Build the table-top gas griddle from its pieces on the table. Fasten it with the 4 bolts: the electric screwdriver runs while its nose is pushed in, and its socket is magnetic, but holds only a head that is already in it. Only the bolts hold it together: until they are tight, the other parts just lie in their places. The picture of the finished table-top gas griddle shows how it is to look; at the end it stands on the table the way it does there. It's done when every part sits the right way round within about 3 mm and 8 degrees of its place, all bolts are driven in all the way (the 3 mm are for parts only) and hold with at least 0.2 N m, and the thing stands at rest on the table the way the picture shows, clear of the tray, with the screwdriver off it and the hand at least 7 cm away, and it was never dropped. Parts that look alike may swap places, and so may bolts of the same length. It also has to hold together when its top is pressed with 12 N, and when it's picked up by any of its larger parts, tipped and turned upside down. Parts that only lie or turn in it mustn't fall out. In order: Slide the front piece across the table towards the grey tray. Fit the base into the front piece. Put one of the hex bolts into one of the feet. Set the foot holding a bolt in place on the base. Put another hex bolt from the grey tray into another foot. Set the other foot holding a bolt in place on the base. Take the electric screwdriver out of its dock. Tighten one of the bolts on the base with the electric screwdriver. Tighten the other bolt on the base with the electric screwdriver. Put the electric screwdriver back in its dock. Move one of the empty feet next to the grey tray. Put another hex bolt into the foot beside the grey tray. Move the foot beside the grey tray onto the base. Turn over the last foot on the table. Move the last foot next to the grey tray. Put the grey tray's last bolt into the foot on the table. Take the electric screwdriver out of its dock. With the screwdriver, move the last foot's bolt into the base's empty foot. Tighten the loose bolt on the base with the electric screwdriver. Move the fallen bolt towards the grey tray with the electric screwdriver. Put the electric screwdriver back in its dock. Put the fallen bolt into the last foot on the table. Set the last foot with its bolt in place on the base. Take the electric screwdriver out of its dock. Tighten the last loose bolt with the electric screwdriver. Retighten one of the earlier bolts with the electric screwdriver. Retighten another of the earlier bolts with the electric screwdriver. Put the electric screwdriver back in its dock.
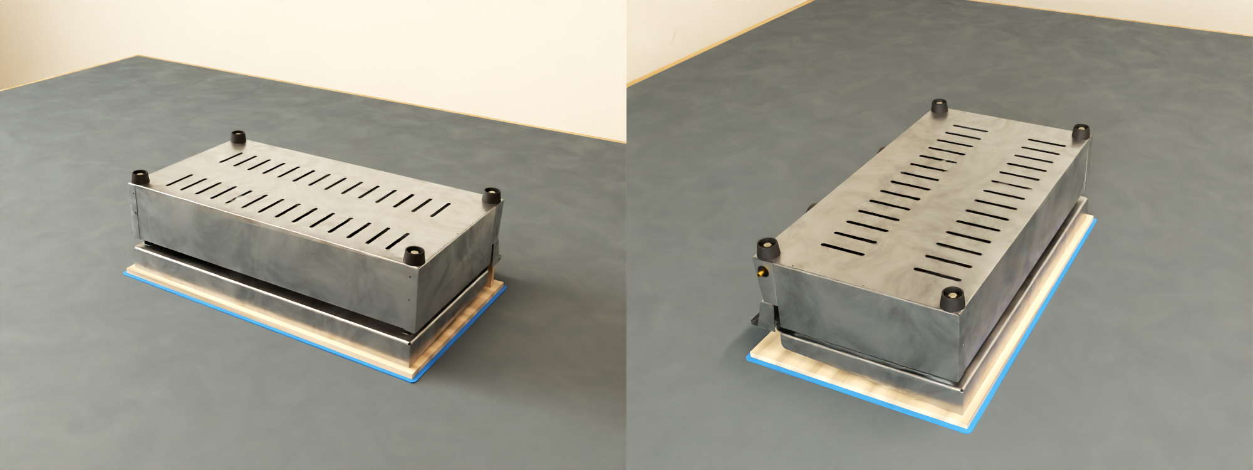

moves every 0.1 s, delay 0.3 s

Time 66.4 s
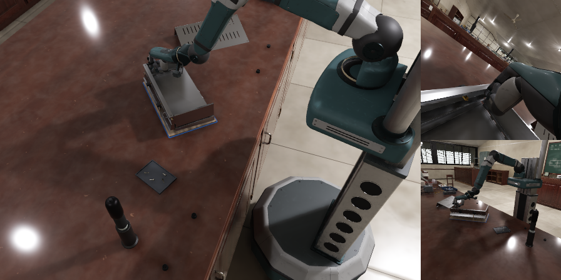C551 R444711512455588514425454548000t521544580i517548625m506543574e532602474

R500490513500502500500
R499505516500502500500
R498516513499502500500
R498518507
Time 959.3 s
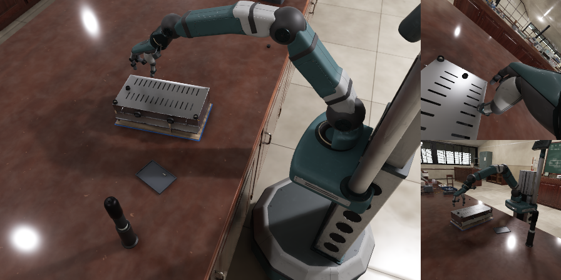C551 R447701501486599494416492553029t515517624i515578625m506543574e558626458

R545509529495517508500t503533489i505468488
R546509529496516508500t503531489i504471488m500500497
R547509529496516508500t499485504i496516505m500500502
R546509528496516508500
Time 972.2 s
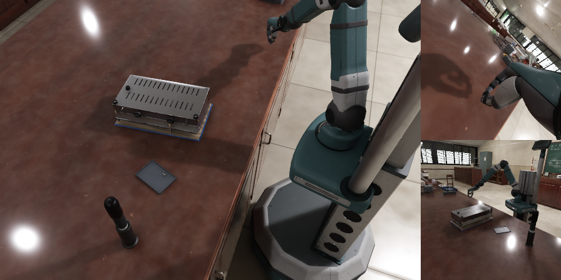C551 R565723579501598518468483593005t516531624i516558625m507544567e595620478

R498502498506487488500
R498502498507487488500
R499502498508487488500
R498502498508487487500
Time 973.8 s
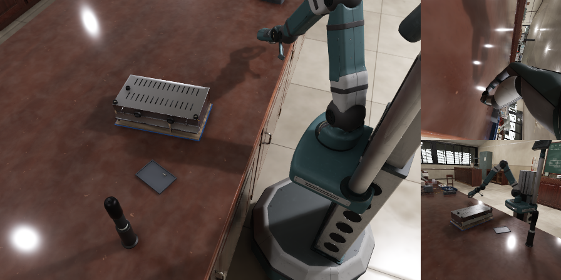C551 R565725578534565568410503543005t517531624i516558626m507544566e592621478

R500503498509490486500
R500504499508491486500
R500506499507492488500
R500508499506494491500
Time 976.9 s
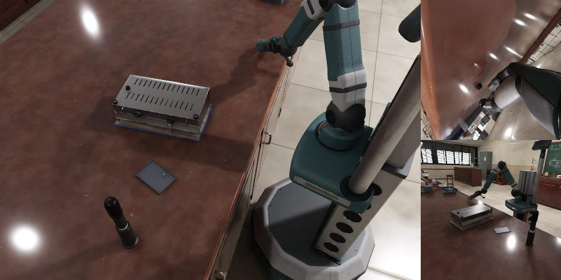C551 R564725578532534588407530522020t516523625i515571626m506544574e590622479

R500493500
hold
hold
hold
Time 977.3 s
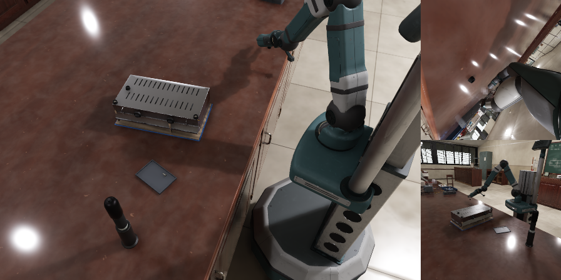C551 R564719578532534588407530522020t516523625i515571626m506544574e592619476

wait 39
Rt500499500i500502500
Rt499491501i499511501
Rt499479501i499523500
Rt500471499i500525499
Rt500475497i501522497
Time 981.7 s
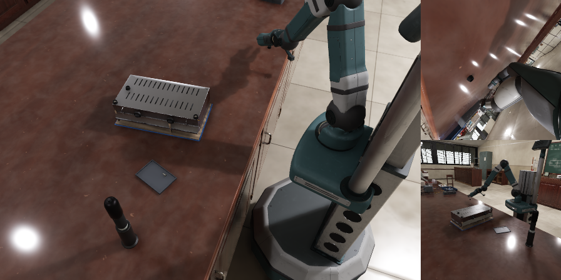C551 R564719578532534588407530522021t516522625i515572626m506544574e592619476

hold
hold
hold
hold
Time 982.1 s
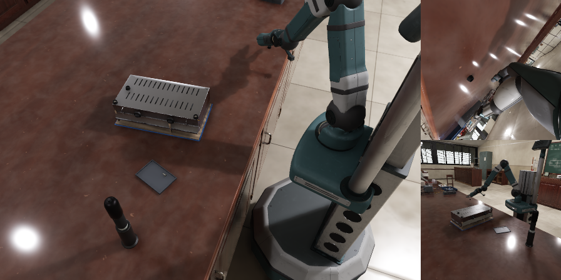C551 R564719578532534588407530522066t515492624i515602625m506544574e592619476

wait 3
R500500500499501501500t501514502i500492502
R501501500496503504500t501517499i500488501
R501501501494506508500t500515496i500487500
R501501502492508512500t500511489i500489494
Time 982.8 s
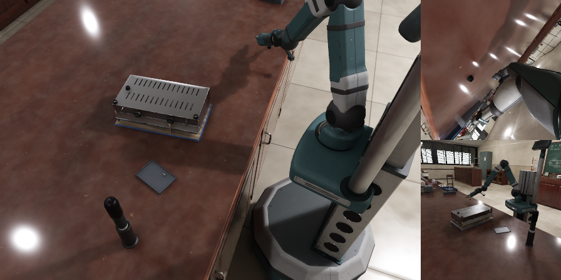C551 R564719578533535588407529523061t515496624i515600625m506544574e592619476

R501502502490510513500t500511485i500488485
R502502502490510513500t501512488i501489484
R502501502490511513500t501513493i501491489
R502502502490511513500i501490496
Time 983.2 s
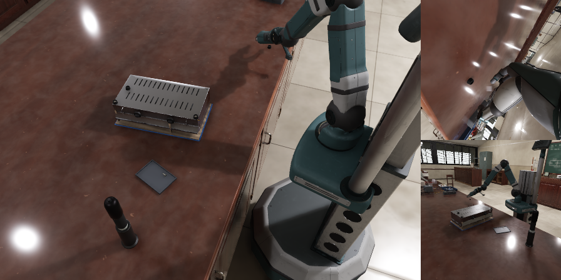C551 R565720578535549580406519530037t516512614i515583619m506544574e592619475

R502502502490512513500i501491499
R502503502490512513500t500500499i501495500
R501502502491512513500i500497500
R501502502491512512500t500499500
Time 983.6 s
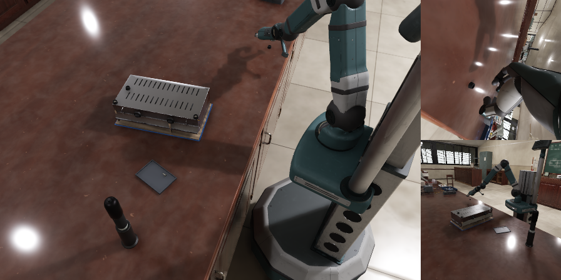C551 R566722578536566566410507543018t517524607i517570608m506544574e593619476

R502502502491512512500i500499500
R503502502491513512500t500504499i501495498m500500499
R503503502491513512500t501509497i502491496m501500497
R503503502491513512500t501510497i502490496
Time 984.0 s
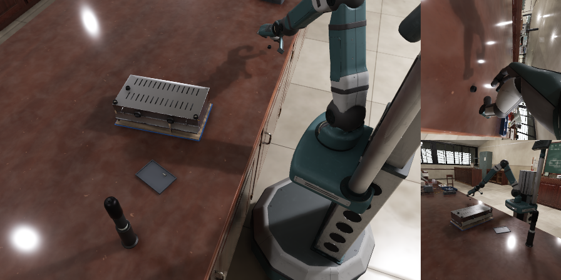C551 R566723579533580550418498558018t517523607i517568608m506544574e593620477

R502503502492513511500t500499501i499504502m500500501
R502502502492514511500
R503503502492514511500
R503503502492515511500m500500501
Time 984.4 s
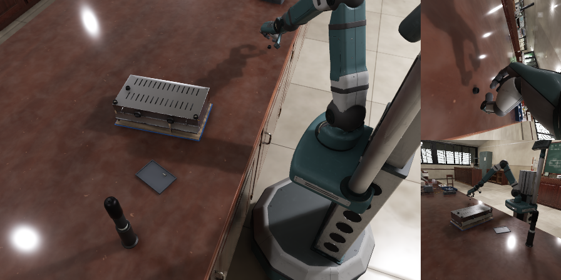C551 R567725579526590533432493573006t517531604i519560605m507544572e594620478

R503504502492515511500
R503503502492515510500
R504503502492515510500
R504503502493515510500
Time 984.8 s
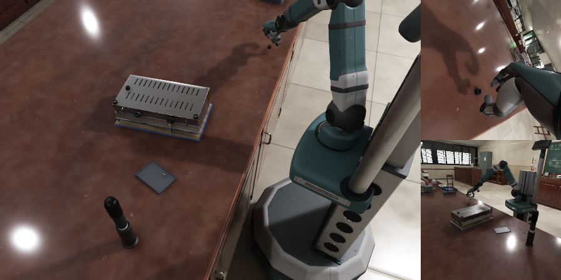C551 R568727579516597518450493586014t517527606i517567608m506544574e594621480

R504503502493514509500
R503502501494512507500
R502501501496509505500
hold
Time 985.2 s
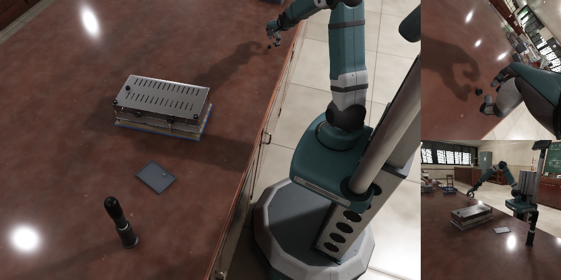C551 R569728579504600503472498596014t517526606i517567608m506544574e595623482

R500500500500501501500
R500500500
R500500500500500500500
hold
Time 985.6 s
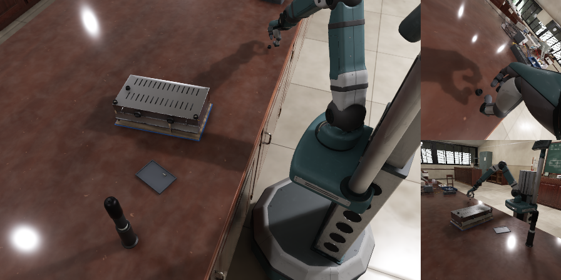C551 R569728579500600501478499597014t517526606i517567608m506544574e595623483

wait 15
R499501499
R495506498500499500500
R492511497500498500500
R493514497
R496512498
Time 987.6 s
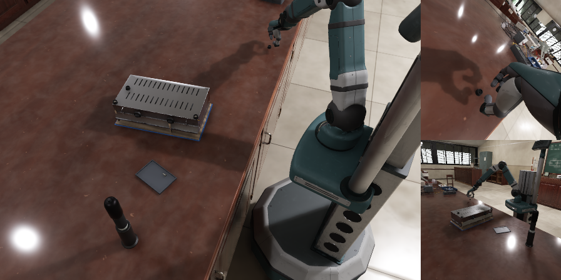C551 R569729579500600501477499597014t517526606i517567608m506544574e595623483

R498510499
R499508500
hold
hold
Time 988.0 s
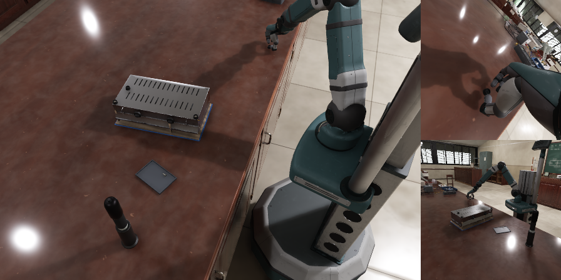C551 R566734578500600501476499597014t517526606i517567608m506544574e593625486

hold
hold
hold
hold
hold
Ri500501500
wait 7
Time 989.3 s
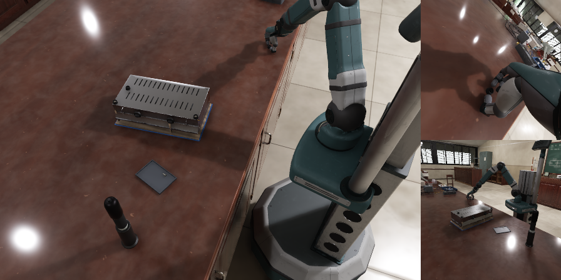C551 R566736578500600501476499597014t517527606i517568608m506544574e593625486

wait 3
Ri499500500
Rt501502500i500498500
Rt501505500i501495500
hold
Rt500503500i501495500
Ri500495500
Rt499501500i500495500
Rt500502500i500495500
R500501500t500500499i500499500
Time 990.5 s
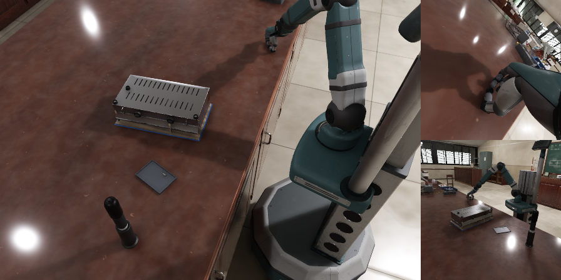C551 R566736578500600501476499597007t518531606i518562608m506544574e593625486

Rt500501499i500499499m500500499
Rm500500497
Rt500502499i500498499
Rm500500497
Rm500500497
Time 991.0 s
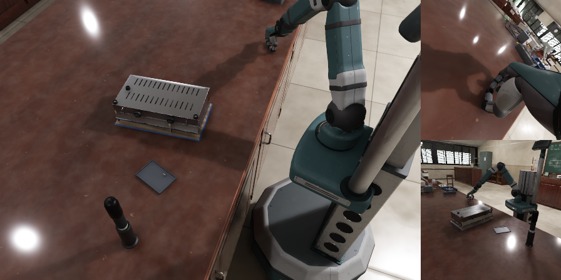C551 R566736578500600501476499597005t517532606i518559607m506544573e593625486

Rm500500497
hold
hold
hold
hold
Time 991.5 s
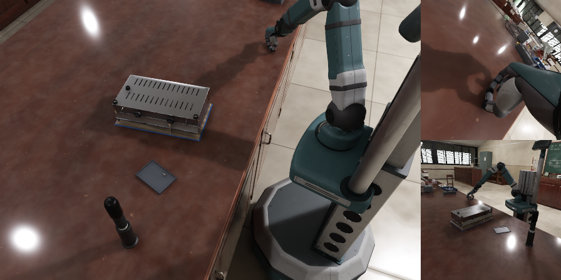C551 R566736578500600501476499597004t518532606i518559608m506544568e593625486

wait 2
R500499500
R500493500t500501500
R499485498
R494482490500498500500
R488484481500496500500m500500501
R481491471500495500500
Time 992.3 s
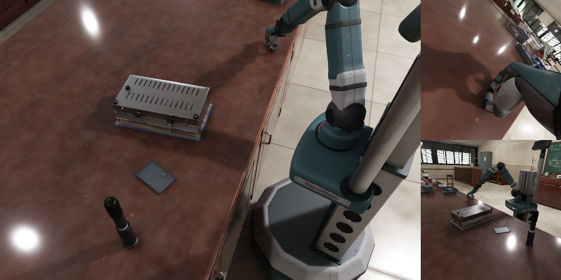C551 R566734578500600501476499597004t518532606i518559608m506544568e593624485

R476497464499493500500
R473500460499492500500
R473501460500492500500
R473501460500492500500t500500499
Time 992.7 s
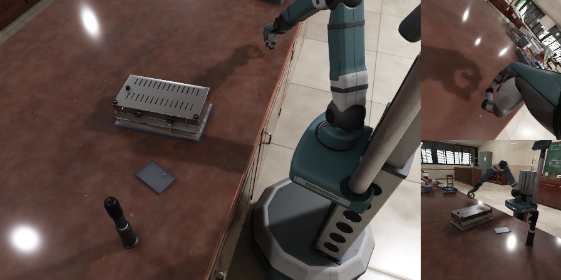C551 R561729569500600501470499596004t518533606i518559608m506544569e593619476

R473501460499491500500
R472501460499491500500
R473501459499491500500m500500501
R474500458500490500500
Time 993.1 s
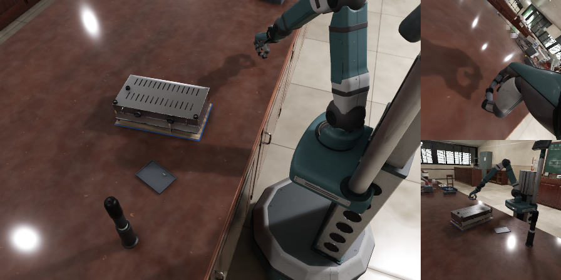C551 R550729553500600501459499591004t518532606i518559608m506544569e591616468

R475500457500490500500
R476500456499490500500
R477499455499490500500
R478499454499489500500
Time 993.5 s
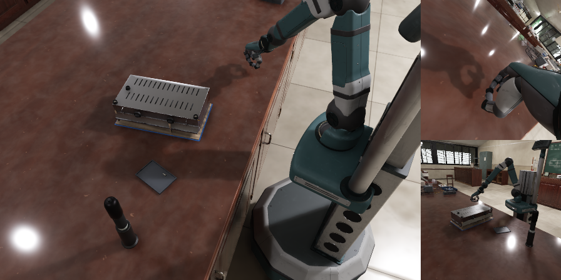C551 R539729534500600501445499584004t518532606i518559608m506543570e591613460

R479499453499489500500
R481500454499489500500
R482499453500489501500
R483499453500488501500
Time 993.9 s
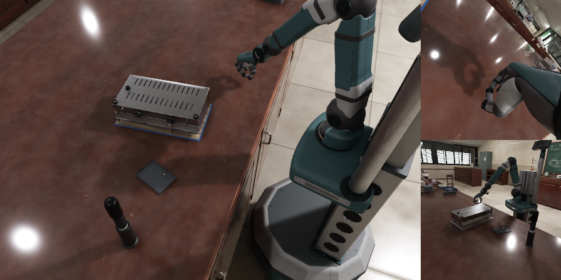C551 R531729516500600501433500574004t518532606i518559608m506543570e592611452

R484500452499488500500
R484501452499487500500
R483501451499486500500
R483500451499486500500
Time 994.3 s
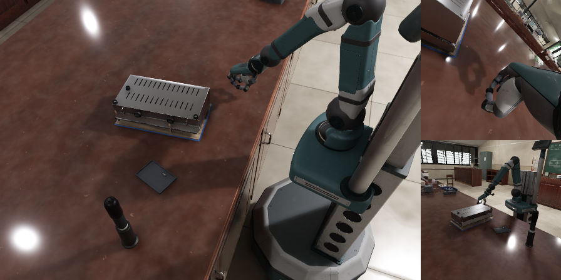C551 R525729498500600501422499562004t518532606i518559608m506543570e595610446

R483500451499486500500
R482501451499486500500
R482503452499486500500
R483503452499486500500
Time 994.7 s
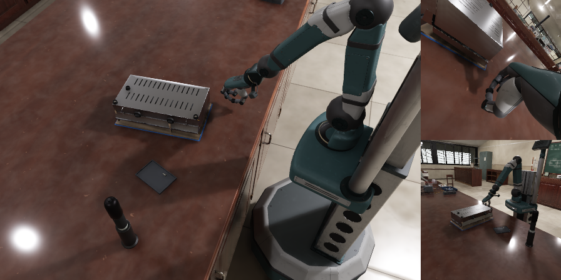C551 R520729481500600501412500548004t518532606i518559608m506543570e597609442

R483501452500486501500
R483499451500485501500
R483498451499486500500
R484498450499486500500
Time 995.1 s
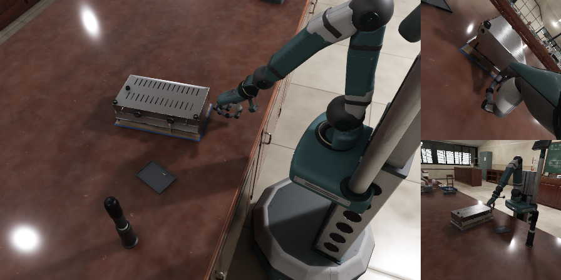C551 R513730461500600501404500527004t518532606i518559608m506543570e596610440

R484499450499486500500
R485500450499486500500
R484500450499487500500
R485501450499487500500
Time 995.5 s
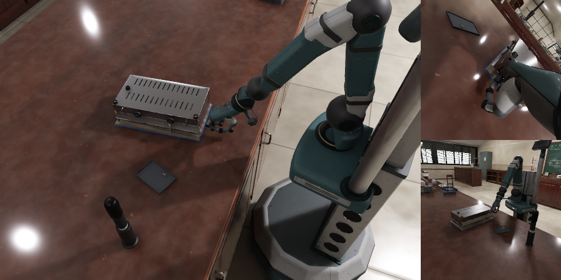C551 R507729444500600501400500509004t518532606i518559608m506543570e593610438

R485501450499488500500
R486501450499488501500
R486501450499489501500
R485501450499489500500
